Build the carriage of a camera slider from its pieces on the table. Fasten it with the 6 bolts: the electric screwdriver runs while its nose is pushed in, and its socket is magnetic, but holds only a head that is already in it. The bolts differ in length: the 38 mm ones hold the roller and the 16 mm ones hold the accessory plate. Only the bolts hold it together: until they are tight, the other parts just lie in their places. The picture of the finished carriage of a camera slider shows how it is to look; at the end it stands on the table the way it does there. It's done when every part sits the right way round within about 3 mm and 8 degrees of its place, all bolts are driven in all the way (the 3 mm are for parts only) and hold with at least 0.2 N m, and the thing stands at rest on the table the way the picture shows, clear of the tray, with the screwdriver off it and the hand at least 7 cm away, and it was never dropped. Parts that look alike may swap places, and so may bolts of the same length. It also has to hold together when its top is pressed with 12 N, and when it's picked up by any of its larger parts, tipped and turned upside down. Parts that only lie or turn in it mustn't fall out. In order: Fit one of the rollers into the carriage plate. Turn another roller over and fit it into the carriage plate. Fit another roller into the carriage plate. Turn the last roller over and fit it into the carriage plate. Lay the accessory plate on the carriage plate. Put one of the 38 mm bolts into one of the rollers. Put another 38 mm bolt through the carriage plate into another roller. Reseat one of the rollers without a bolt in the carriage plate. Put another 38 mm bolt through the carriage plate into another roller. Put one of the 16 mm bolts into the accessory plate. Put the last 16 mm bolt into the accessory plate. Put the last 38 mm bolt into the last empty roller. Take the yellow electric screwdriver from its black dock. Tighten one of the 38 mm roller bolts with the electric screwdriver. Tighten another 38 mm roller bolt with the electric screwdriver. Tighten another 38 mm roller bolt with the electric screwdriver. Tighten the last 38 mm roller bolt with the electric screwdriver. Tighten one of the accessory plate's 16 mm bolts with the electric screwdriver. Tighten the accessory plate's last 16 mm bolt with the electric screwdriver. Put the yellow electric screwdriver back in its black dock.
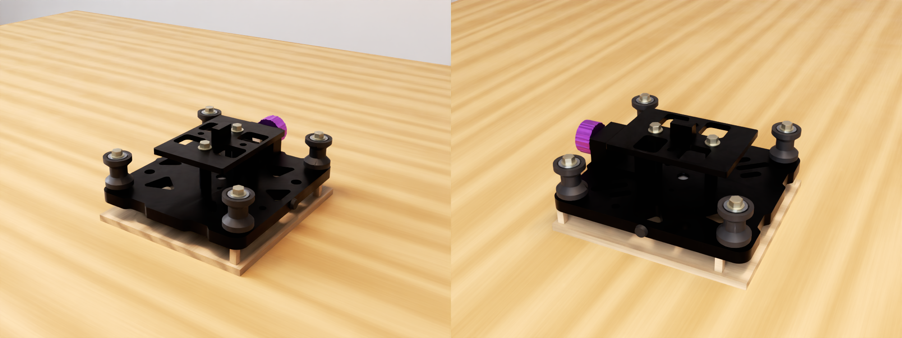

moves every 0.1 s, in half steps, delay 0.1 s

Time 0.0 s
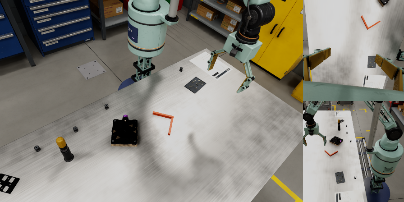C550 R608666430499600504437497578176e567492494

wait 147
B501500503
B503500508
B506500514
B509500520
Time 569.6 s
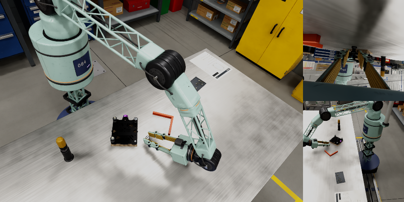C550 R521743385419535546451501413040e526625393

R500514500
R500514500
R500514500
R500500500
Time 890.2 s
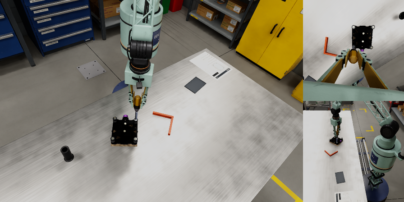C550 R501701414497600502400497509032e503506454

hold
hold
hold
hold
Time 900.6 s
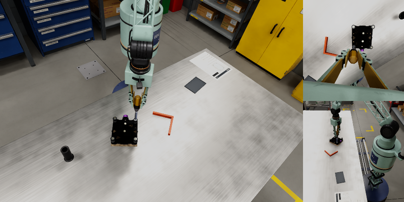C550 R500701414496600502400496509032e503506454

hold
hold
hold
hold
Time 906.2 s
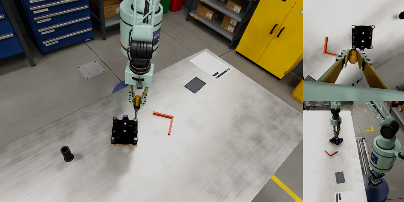C550 R500701414496600502400496509032e503506454

hold
hold
hold
hold
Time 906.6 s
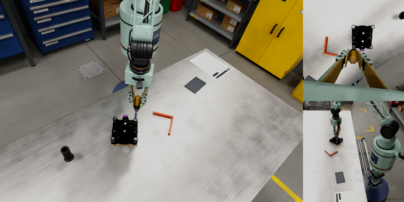C550 R500701414496600502400496509032e503506454

hold
hold
hold
hold
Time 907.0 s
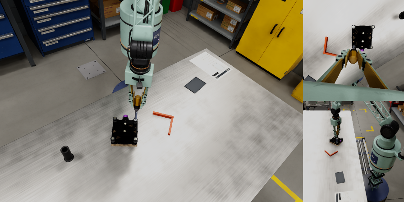C550 R500701414496600502400496509032e503506454

hold
hold
hold
hold
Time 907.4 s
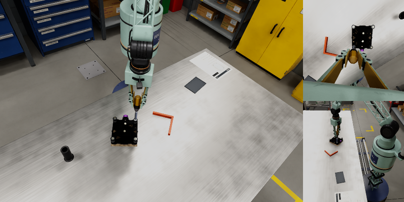C550 R500701414496600502400496509032e503506454

hold
hold
hold
hold
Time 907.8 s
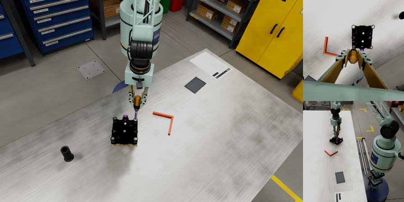C550 R500701414496600502400496509032e503506454

hold
hold
hold
hold
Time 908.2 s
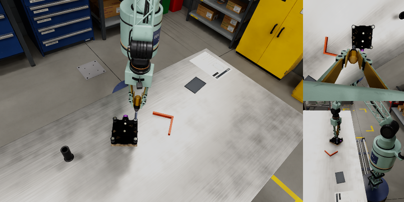C550 R500701414496600502400496509032e503506454

hold
hold
hold
hold
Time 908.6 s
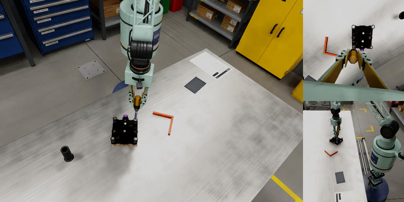C550 R500701414496600502400496509032e503506454

hold
hold
hold
hold
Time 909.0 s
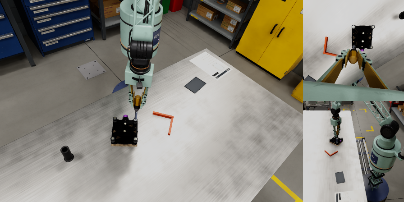C550 R500701414496600502400496509032e503506454

hold
hold
hold
hold
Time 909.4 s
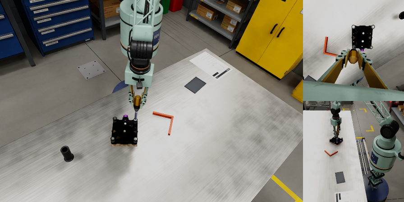C550 R500701414496600502400496509032e503506454

hold
hold
hold
hold
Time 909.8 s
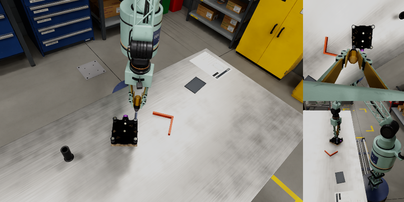C550 R500701414496600502400496509032e503506454

hold
hold
hold
hold
